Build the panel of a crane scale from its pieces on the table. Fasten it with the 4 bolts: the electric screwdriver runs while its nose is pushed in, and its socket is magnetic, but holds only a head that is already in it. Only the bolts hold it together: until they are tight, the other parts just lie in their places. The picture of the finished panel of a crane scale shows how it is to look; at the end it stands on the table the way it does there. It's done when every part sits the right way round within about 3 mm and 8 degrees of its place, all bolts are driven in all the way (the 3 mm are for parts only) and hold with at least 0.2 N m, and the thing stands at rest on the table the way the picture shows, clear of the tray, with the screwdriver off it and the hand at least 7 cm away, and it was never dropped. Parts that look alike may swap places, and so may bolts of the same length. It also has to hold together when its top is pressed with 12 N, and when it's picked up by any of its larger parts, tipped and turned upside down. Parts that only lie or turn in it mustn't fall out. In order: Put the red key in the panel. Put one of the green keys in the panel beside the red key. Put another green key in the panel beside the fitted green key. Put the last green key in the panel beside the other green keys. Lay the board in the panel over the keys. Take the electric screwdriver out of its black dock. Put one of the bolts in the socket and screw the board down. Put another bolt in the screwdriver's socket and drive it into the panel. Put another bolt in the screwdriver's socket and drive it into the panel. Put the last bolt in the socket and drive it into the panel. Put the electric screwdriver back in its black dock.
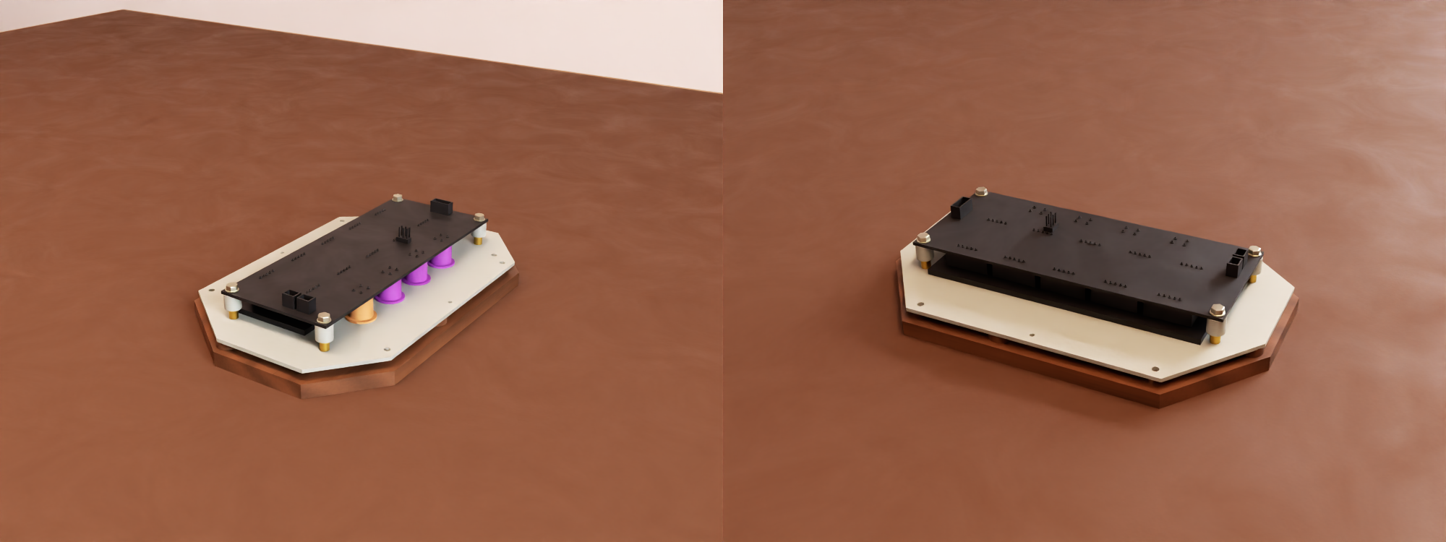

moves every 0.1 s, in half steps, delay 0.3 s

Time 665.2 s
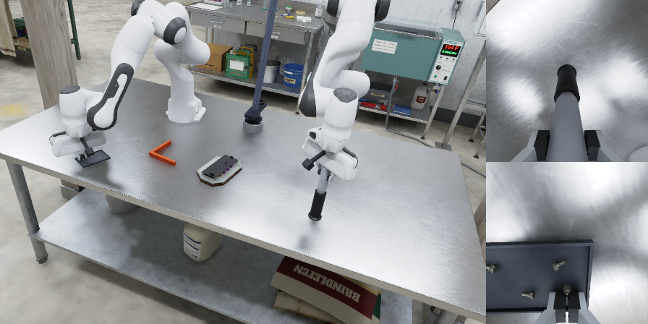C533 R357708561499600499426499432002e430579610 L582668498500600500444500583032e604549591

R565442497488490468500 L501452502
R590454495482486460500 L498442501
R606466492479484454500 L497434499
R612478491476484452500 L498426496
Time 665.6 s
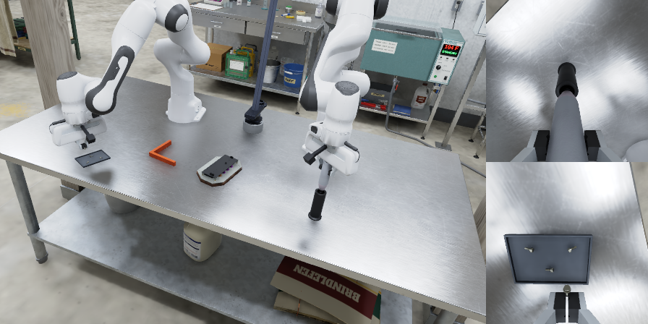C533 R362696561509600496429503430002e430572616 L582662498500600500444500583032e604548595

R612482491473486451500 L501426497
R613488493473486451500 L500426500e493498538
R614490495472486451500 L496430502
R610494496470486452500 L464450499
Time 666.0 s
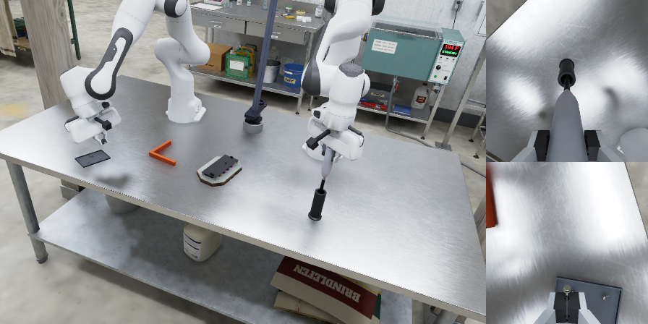C533 R384689560540590484440512421002e428563626 L582648497500600500444500583032e604547603

R606492496470488452500e492510488 L424478497
R601492496471490454500 L394496499
R597492496471492456500 L389496502
R591494497473494460500 L388494509
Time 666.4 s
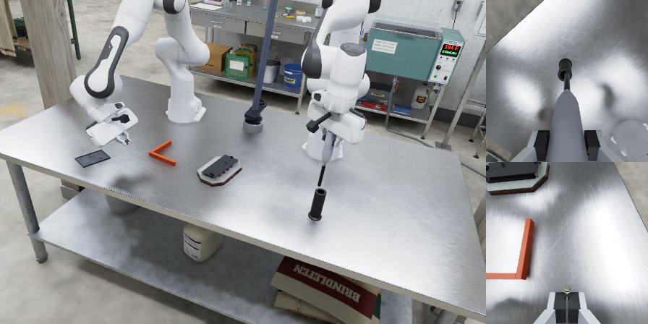C533 R408687559569567473454512412002e425562629 L577636497500600500444500583032e603547609

R586496496475496463500 L392496518
R582496498476498467500 L393496531
R580496497478498470500 L394494537
R572496498484498479500 L394492543
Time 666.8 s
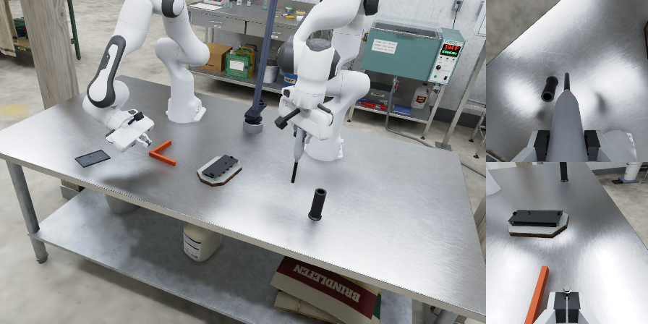C533 R430686558588535467463506407002e424566624 L551635499501600500444500583032e600547603

R563498498489498485500 L399494548
R548498498494500492500 L399494554
R534500498 L402496555
R517500499 L402492555
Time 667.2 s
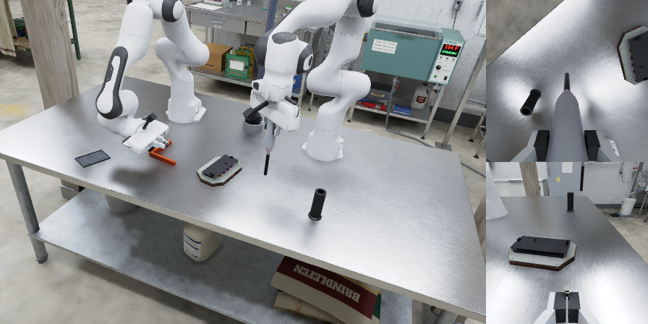C533 R445685557592516465464500407002e424569621 L529634508500600500444500583032e597548601

L406494553
L405494556
L405494556
L403492557
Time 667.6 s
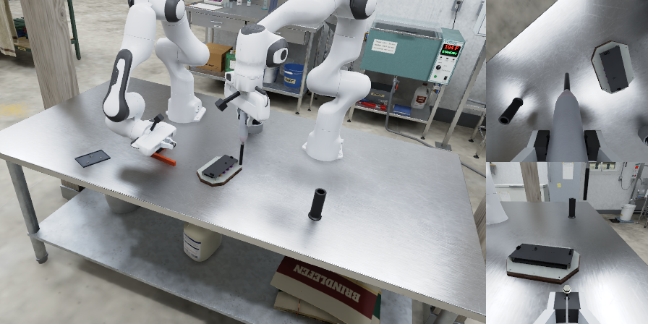C533 R450685557592514465464500407002e425569620 L508633520500600500444500583032e594549598

L405494556
L406494555
L405492558e466524454
L405492558
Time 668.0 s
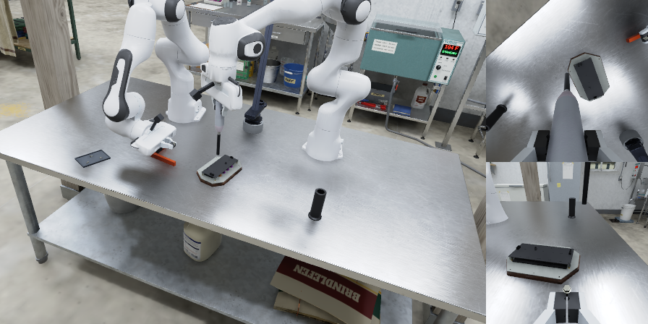C533 R450685557592514465464500407002e425569620 L487632532500600500443500582032e589551591

L406494555
L410498554
L417502549
L428504544
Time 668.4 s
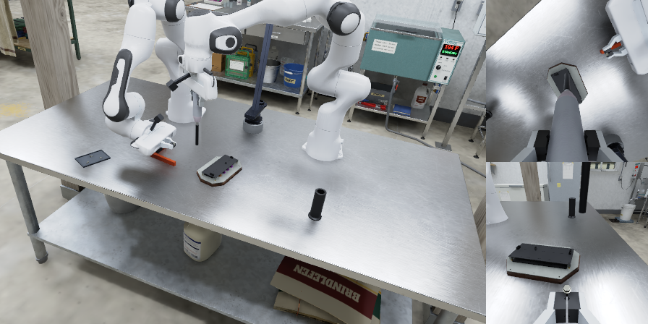C533 R450685557592514465464500407002e425569620 L470631543500600500443500583032e583555583

L439504534
L460508523
L480514513
L494512505500500500500
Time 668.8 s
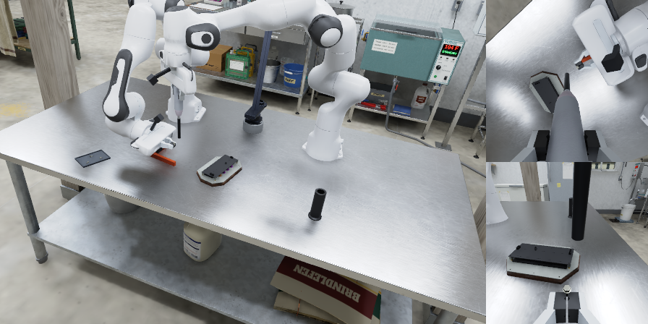C533 R450685557592514465464500407002e425569620 L453632552500600500444500583032e571563578

hold
hold
hold
hold
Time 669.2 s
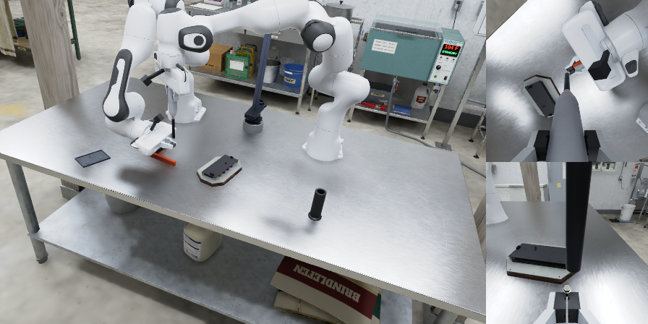C533 R450685557592514465464500407002e425569620 L449634555500600500444500583032e566567577

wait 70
L501504502
L502512505
L501518506
L501518506
L500516504
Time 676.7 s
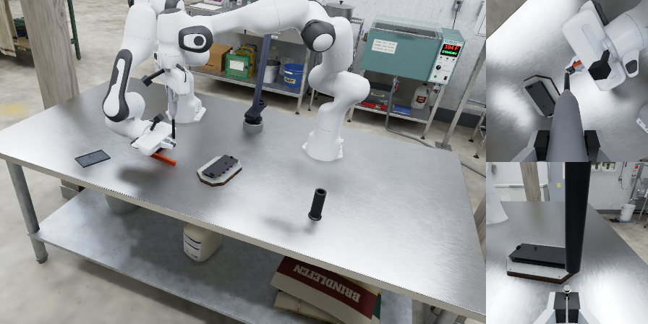C533 R450685557592514465464500407002e425569620 L449635555500600500444500583032e566567577

L499510503
L500506500
L500504500
L500506500
